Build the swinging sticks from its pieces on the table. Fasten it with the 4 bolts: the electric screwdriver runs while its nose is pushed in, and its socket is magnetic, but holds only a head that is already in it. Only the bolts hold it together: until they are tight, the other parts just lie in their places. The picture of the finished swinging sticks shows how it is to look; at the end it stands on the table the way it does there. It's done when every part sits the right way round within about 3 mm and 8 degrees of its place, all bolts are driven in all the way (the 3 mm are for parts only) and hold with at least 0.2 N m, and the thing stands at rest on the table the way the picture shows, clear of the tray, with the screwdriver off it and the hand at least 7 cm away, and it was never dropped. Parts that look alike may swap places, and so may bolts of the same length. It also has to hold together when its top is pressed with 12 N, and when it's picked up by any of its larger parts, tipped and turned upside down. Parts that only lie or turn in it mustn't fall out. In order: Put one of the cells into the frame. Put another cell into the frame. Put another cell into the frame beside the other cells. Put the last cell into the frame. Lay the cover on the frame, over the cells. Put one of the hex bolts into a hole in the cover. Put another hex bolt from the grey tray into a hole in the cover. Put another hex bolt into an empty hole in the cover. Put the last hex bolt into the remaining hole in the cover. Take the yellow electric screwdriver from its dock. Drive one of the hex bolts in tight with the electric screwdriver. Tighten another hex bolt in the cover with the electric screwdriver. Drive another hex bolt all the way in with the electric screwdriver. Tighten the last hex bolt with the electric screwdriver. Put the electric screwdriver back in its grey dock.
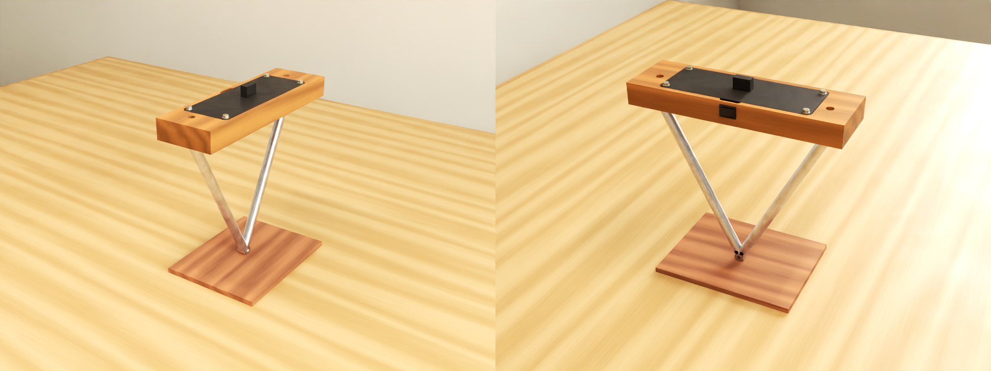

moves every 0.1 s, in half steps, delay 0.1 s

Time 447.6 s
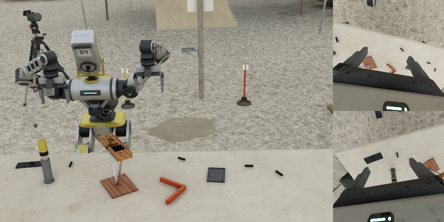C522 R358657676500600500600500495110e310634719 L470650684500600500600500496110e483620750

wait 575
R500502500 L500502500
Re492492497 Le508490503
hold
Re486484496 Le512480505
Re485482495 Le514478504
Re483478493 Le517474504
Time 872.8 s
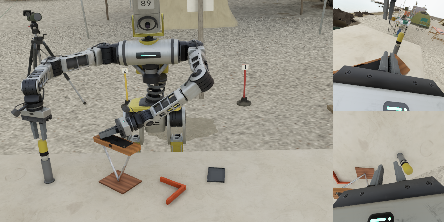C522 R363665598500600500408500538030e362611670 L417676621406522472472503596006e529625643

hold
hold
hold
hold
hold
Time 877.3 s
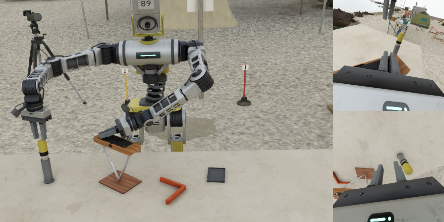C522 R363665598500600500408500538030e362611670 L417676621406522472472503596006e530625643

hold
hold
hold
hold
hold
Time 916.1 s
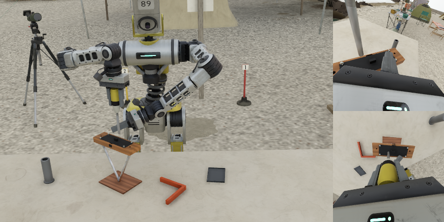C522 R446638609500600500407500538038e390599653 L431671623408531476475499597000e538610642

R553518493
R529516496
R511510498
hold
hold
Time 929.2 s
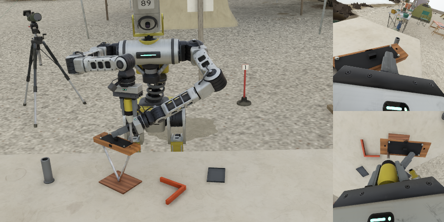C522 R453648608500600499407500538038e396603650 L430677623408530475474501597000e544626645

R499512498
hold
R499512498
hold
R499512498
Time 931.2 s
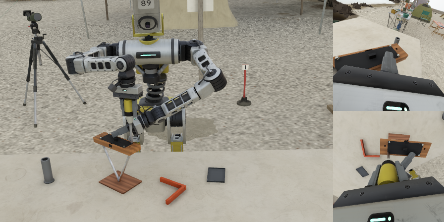C522 R453649608500600500407500538038e396604650 L430677623408530475474501597000e544626645

R499514498
hold
hold
hold
R499512498
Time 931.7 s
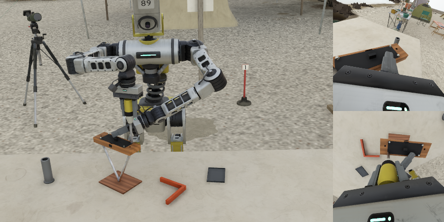C522 R453649608500600499407500537038e396604650 L430677623408530475474501597000e544626645

hold
hold
hold
R499514498
hold
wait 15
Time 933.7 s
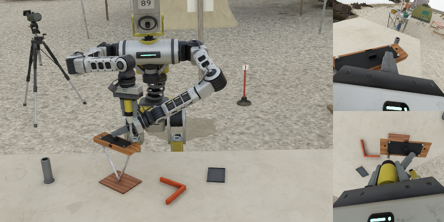C522 R453649608500600499407500538038e396604650 L430677623408530475474501597000e544626645

hold
hold
hold
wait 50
R499508498
R499496498
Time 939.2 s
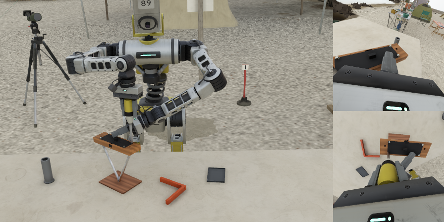C522 R453649608500600499407500538038e396604650 L430677623408530475474501597000e544626645

R499478498
R499462498
R493446495
R484454482
R472472468 L501508502
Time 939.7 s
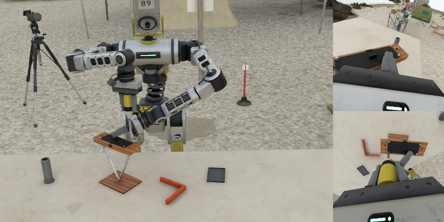C522 R453642607500600500407500538038e397600650 L430677623408530475474501597000e544626645

R467498460 L501510502
R470516465
R483524480 L501510502
R495520494
hold
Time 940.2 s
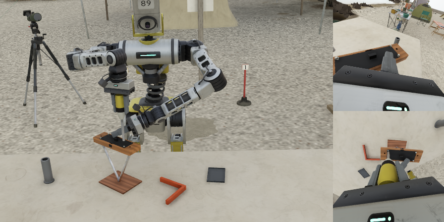C522 R446641599500600500407500538038e397600650 L430677623408530475474501597000e544626645

R500502500
hold
hold
hold
hold
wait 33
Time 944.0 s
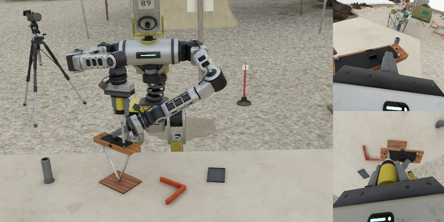C522 R446643599500600500407500538038e397601650 L430677623408530475474501597000e544626645

hold
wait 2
R500502497
R500508494
R499512496
R499514498
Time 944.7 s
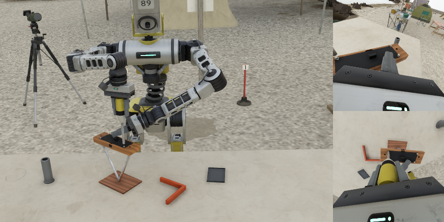C522 R446644599499600500407500538038e397601650 L430677623408530475474501597000e544626645

R500512500
R500512500
R500512500
R500514500503500500500
R500514500
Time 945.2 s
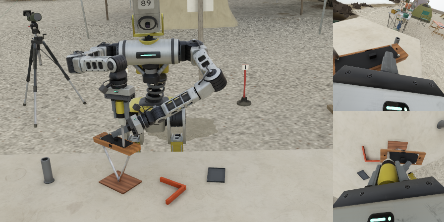C522 R446647599499600499407500538038e397602650 L430677623408530475474501597000e544626645

R500512500
hold
R500510500
R500512500
hold
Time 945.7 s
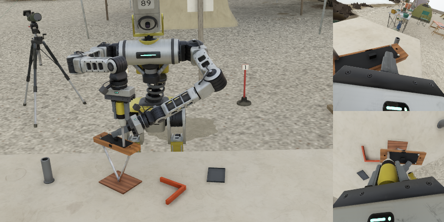C522 R446647599499600500408499538038e397603650 L430677623408530475474501597000e544626645

R500512500
hold
R500512500
hold
R498514501
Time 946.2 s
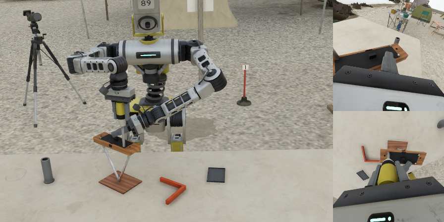C522 R446648599499600500408499538038e397603650 L430677623408530475474501597000e544626645

hold
hold
hold
hold
R499514498
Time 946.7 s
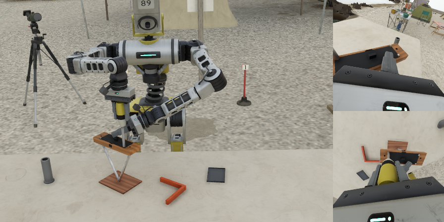C522 R446648599499600500407499538038e397603650 L430677623408530475474501597000e544626645

hold
hold
hold
hold
hold
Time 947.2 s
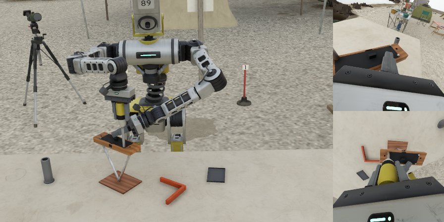C522 R446648599499600500407499538038e397603650 L430677623408530475474501597000e544626645

R500514500
hold
hold
hold
hold
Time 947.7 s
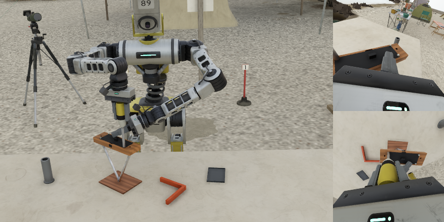C522 R446648599499600500407499538038e397603650 L430677623408530475474501597000e544626645

hold
R500514500
hold
hold
hold
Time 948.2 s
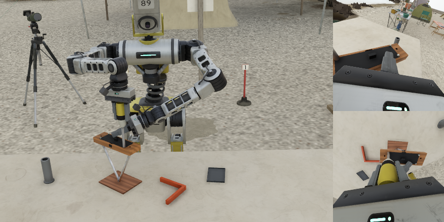C522 R446649599499600500407499538038e397604650 L430677623408530475474501597000e544626645

R500514500502500499500
hold
hold
hold
R500514500
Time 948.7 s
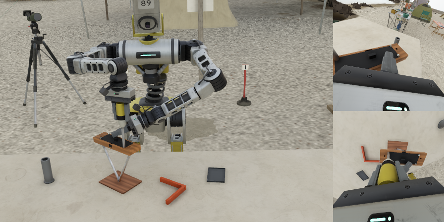C522 R446649599499600500407499537038e397604650 L430677623408530475474501597000e544626645

hold
hold
hold
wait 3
Re499516498
hold
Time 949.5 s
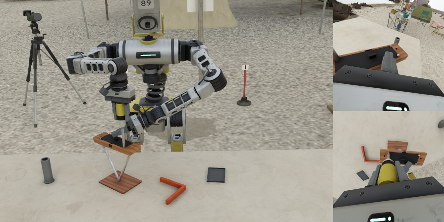C522 R446649599499600500407499538038e397604650 L430677623408530475474501597000e544626645

hold
hold
hold
hold
hold
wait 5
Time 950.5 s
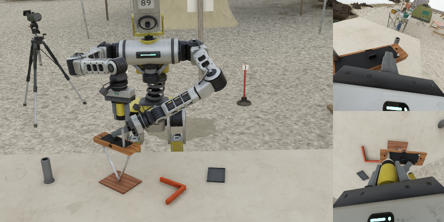C522 R446649599499600500408499538038e397605650 L430677623408530475474501597000e544626645

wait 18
R500504500
R499486498
R497466500
R497446503
R483444517
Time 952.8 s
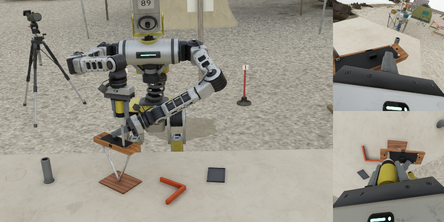C522 R446644599500600501408499538038e397603650 L430677623408530475474501597000e544626645

R461462534e449472521
R442482549
R433492557
R432498559e418500543
R432502559
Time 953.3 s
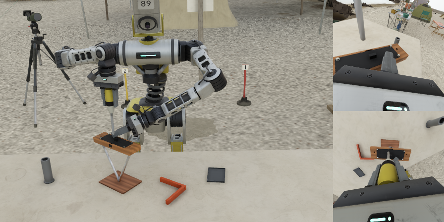C522 R433637610500600500408500538038e384598656 L430677623408530475474501597000e544626645

R435508557
R440516553
R456524538
R479526519
R494520502
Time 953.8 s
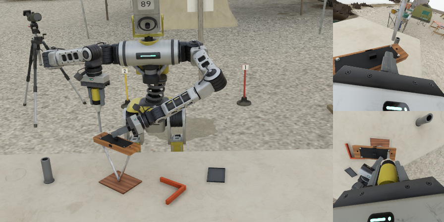C522 R419642623500600500408500538038e365602668 L430677623408530475474501597000e544626645

hold
hold
R500500500
hold
hold
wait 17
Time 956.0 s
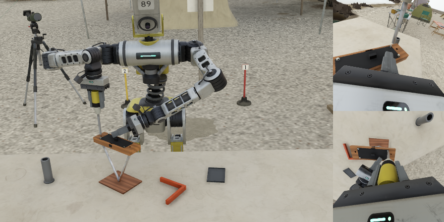C522 R419643623500600501407499538038e365602668 L430677623408530475474501597000e544626645

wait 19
R500502497
R500508494499500498500
R499512496
R497512497
R499512498
R500512500
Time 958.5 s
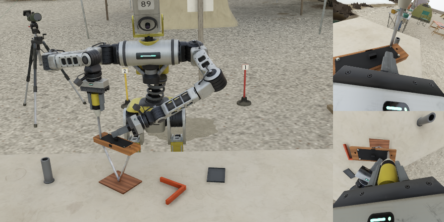C522 R418646622500600500407500538038e365604668 L430677623408530475474501597000e544626645

R500512500
R500514500
hold
hold
R500508500
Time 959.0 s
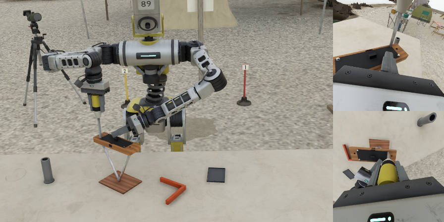C522 R419647622500600499407500538038e364604668 L430677623408530475474501597000e544626645

R500510500
hold
R500510500
R500512500
hold
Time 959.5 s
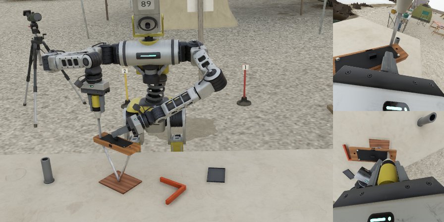C522 R419648622500600499407500538038e364605668 L430677623408530475474501597000e544626645

hold
R500512500
hold
hold
hold
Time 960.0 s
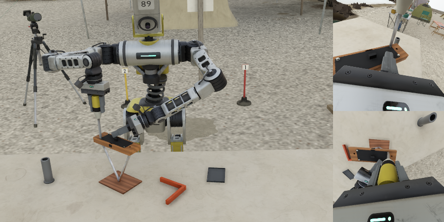C522 R419648622500600499407500538038e364605668 L430677623408530475474501597000e544626645

R500512500
hold
hold
R499512498
hold
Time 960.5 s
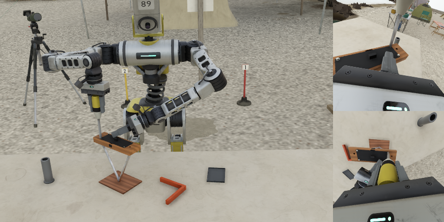C522 R419648622500600499407500538038e364605668 L430677623408530475474501597000e544626645

R500512500
R500512500
hold
hold
R500514500
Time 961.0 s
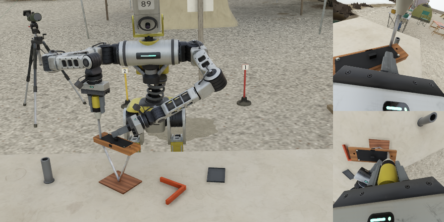C522 R419648622500600499407500538038e364605668 L430677623408530475474501597000e544626645

hold
R500512500
hold
hold
hold
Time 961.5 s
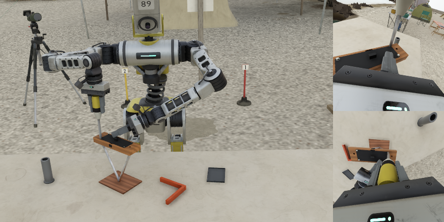C522 R419649622500600499407500538038e364605668 L430677623408530475474501597000e544626645

R500512500
hold
hold
R500514500
hold
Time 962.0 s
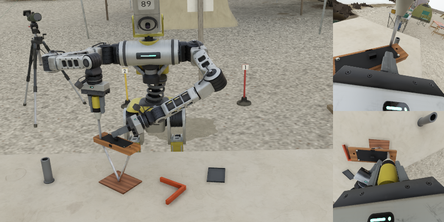C522 R419649622500600499407500538038e364605668 L430677623408530475474501597000e544626645

R499512498
hold
hold
R500512500
hold
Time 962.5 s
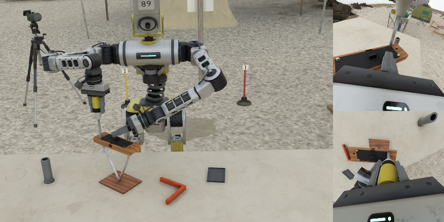C522 R419649622500600500407500538038e364605668 L430677623408530475474501597000e544626645

hold
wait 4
Re511580491
hold
hold
hold
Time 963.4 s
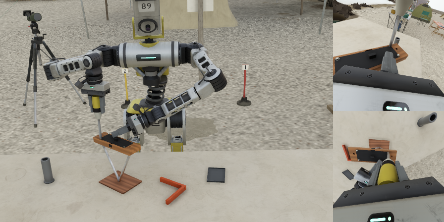C522 R419649622499600499407500538038e366614666 L430677623408530475474501597000e544626645

hold
hold
hold
hold
hold
hold
R500514500
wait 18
R500506500
R499492498e497482503
R500474500e495462504
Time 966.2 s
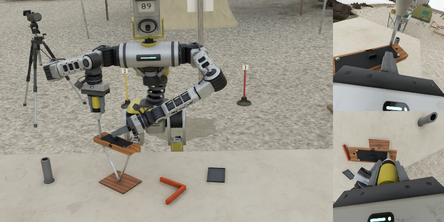C522 R419649622500600499408500538038e366614666 L430677623408530475474501597000e544626645

R500458500502500499500e498446504
R508448509e502442506
R521456524e502454506
R532476536e501462507
R536502543
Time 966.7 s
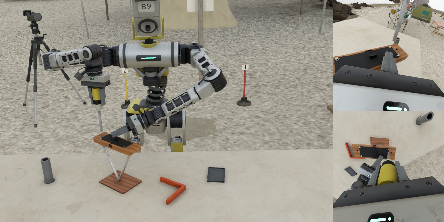C522 R421639624501600500408501538038e366602668 L430677623408530475474501597000e544626645

R528520534
R515524517
R503518503
R500508500
hold
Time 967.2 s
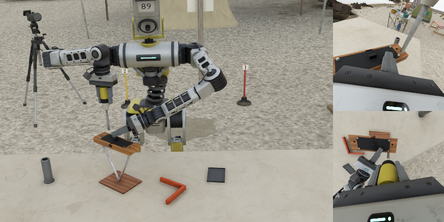C522 R426643631501600500408500538038e365601668 L430677623408530475474501597000e544626645

hold
hold
hold
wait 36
R497502497
R496508495
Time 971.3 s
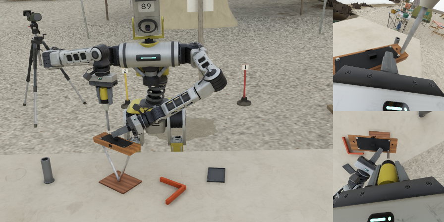C522 R426643631501600500407500538038e365601668 L430677623408530475474501597000e544626645

R498512494
R499512496
R499512498
R500512500
R500512500
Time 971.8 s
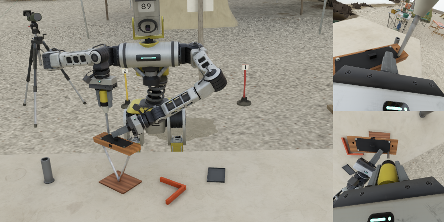C522 R426646630501600500407501538038e365603668 L430677623408530475474501597000e544626645

R500514500
hold
hold
hold
R500510500
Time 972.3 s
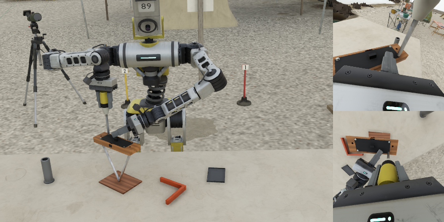C522 R426647630500600500407500538038e365604668 L430677623408530475474501597000e544626645

hold
R500510500
R500510500
hold
R500510500
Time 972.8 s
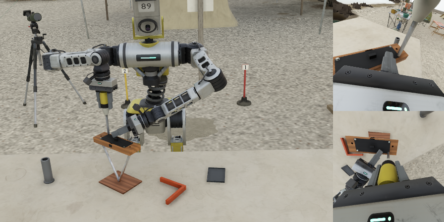C522 R426648630500600500407500538038e365604668 L430677623408530475474501597000e544626645

R499512498
hold
hold
R500510500
hold
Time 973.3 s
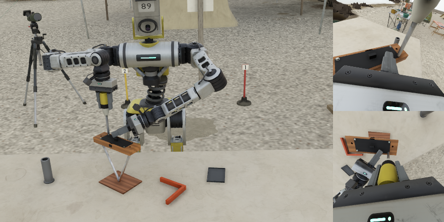C522 R426648630500600500407500538038e365604668 L430677623408530475474501597000e544626645

R500512500
hold
hold
hold
hold
